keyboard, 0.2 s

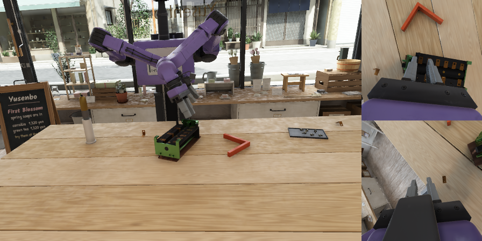R 51 337 1218, 61 79 -4, -54 37 -76, 26. L 17 342 999, 41 89 -21, -45 0 -89, 27. Base. Camera 475, -2 35 94, 100 6 0

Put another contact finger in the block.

L> a1 r4
